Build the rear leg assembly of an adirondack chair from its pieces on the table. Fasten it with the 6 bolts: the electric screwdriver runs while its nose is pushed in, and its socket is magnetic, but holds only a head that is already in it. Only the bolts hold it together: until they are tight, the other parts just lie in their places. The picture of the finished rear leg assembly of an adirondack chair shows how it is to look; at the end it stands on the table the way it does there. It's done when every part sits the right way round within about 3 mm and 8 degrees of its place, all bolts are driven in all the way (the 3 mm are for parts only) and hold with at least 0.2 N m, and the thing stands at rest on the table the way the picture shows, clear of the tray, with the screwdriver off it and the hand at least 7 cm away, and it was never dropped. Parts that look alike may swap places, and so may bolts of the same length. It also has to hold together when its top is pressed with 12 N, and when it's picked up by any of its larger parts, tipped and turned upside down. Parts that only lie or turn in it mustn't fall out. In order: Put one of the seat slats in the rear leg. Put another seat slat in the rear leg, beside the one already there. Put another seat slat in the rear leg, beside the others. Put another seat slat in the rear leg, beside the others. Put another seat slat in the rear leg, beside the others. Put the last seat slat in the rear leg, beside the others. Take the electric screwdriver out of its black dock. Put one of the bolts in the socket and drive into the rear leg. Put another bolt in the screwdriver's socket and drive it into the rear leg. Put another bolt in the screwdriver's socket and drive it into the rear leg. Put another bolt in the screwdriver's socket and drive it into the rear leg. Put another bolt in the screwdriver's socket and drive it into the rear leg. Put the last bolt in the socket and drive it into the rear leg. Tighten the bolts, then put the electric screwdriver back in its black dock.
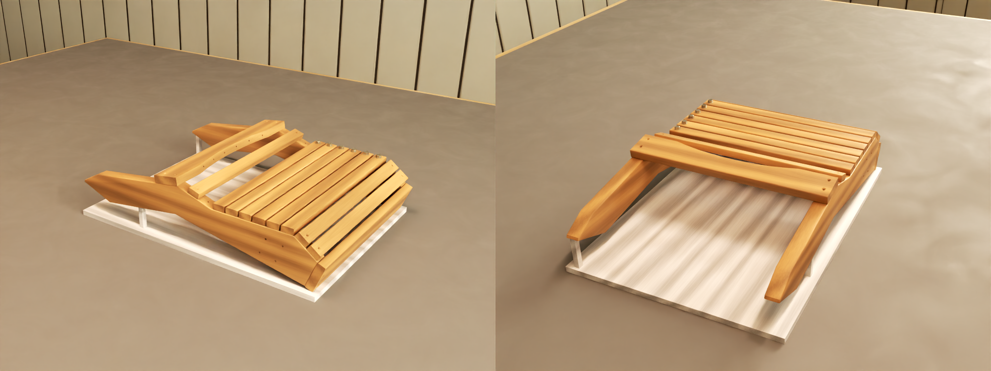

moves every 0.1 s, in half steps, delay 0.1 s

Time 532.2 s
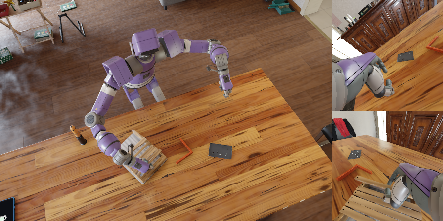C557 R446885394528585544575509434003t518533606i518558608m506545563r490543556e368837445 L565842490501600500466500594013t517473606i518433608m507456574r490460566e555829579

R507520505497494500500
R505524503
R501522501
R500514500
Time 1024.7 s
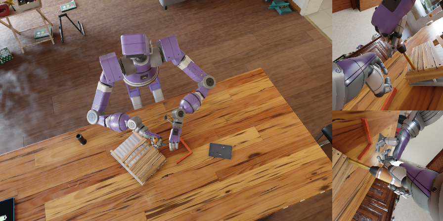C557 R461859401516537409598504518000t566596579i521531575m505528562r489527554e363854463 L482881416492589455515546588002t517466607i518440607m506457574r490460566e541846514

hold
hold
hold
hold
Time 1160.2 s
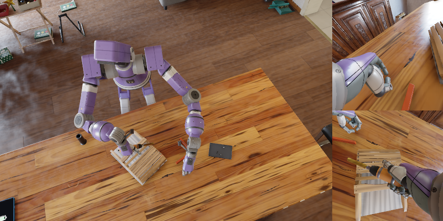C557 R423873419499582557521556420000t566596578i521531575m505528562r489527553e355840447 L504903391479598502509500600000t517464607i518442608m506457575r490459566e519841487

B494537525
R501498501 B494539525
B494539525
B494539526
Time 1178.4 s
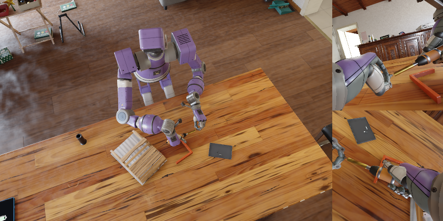C557 R485888438488583555536555425000t566596578i521531575m505528562r489527553e412846456 L524888450491575435448552568000t518460606i519448608m507455562r490457556e532874572

L492498497
L495498497
L496500498
L496500498
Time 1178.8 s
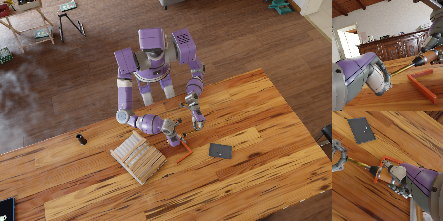C557 R485888438488583555536555425000t566596578i521531575m505528562r489527553e412846457 L522888450491575435448552568000t518460606i519448608m507455562r490457556e531875570

L496498498
hold
L497498497
hold
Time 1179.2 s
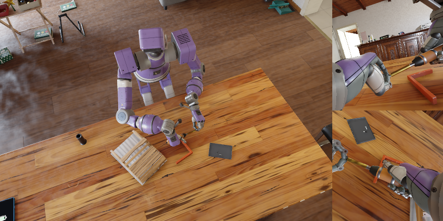C557 R485888438489583555536555425000t566596578i521531575m505528562r489527553e412846457 L522888449491575435448552568000t518460606i519448608m507455562r490457556e531875570

L499498499
Lt502488492
L499498501
hold
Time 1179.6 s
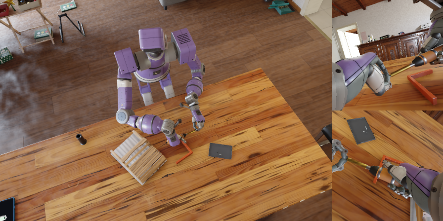C557 R485888438489583555536555425000t566596578i521531575m505528562r489527553e412846457 L522888449491575435448552568000t518460606i519448608m507455562r490457556e531875570

L496500501
L497502500
L497502497
L499500496
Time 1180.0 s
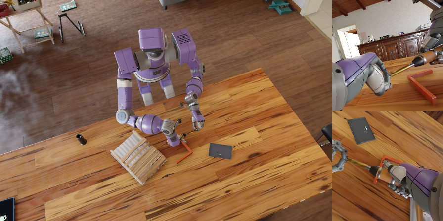C557 R485888438489583555536555425000t566596578i521531575m505528562r489527553e412846457 L522888449491575435448552568000t518460606i519448608m507455562r490457556e531875570

hold
L497496500t502488491
L494496500
L492496497
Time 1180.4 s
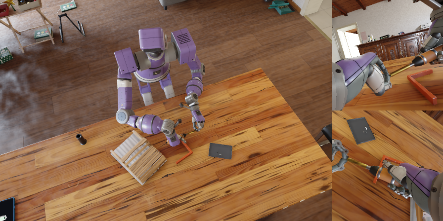C557 R485888438489583555536555425000t566596578i521531575m505528562r489527553e412846457 L522888449491575435448552568000t518460606i519448608m507455562r490457556e531875570

L490494495i502509495
L489494494
L489494494
L489496494t503489492
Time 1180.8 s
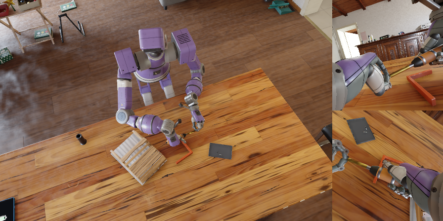C557 R485888438489583555536555425000t566596578i521532575m505528562r489527553e411846457 L521887448492576435448552568000t517459605i519448609m507455562r490457556e530876569

Lt501492496i502511492
L492498497
hold
Lt501491496
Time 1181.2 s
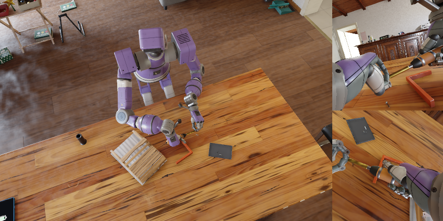C557 R485888438489583555536555425000t566596578i521531575m505528562r489527553e411846457 L520887448492576435448552567000t518458605i520450607m507455562r490457556e530876568

hold
Li501509495m500500501
Lt501492496i501508495
Lt501493496r500500501
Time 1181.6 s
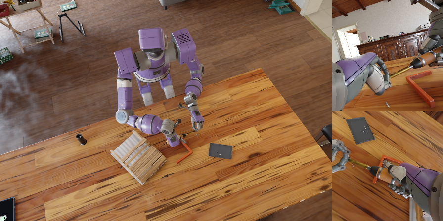C557 R485888438489583555536555425000t566596579i521531575m505528562r489527553e411846457 L520887448492576435448552567000t517458605i520450607m507455563r490457556e530876568

Lm500500501
Lt502494497i502507496
L497500500r500500501
L503502503
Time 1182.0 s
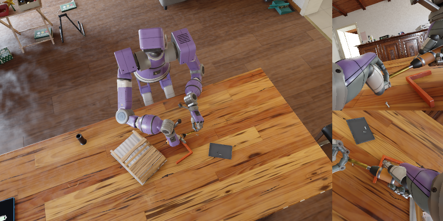C557 R485888438489583555536555425000t566596579i521531575m505528562r489527553e411846457 L520887448492576435448552567000t517458605i519450608m507455564r490457556e530876568

L505504506t501495497i501506496r500500499
L507506507t501496498i501505497m500500499r500500499
L509506508
L512506508t501497498i501504497e511496509
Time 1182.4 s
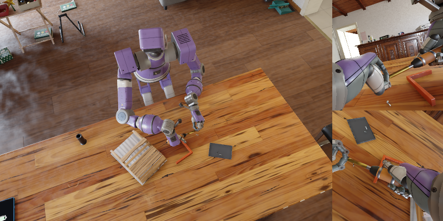C557 R485888438489583555536555425000t566596579i521532575m505528562r489527553e412846457 L521888449491575435448552568000t517458605i519450608m507455564r490457556e531875570

L508504506t501497499
Li501504498
hold
Lm500500501
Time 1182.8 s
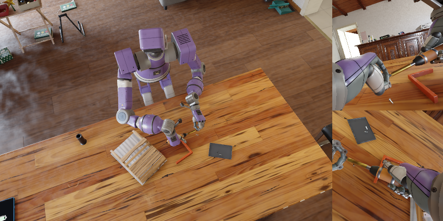C557 R485888438488583555536555425000t566596579i521532575m505528562r489527553e412846456 L523889450491575435448552568000t517458605i520449608m507455563r490457556e532875571

hold
Li500504497r500500501
hold
hold
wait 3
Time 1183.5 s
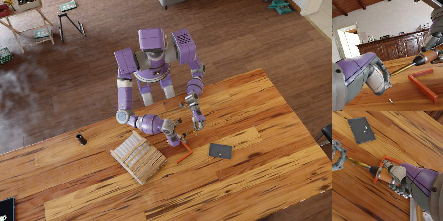C557 R485888438488583555536555425000t566596579i521532575m505528562r489527553e412846456 L523889450491575435448552568000t517458606i519449608m507455564r490457557e532875571

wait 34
L501500501
L507502502499500501500
L514502504497500503500
L511502503
L504502502
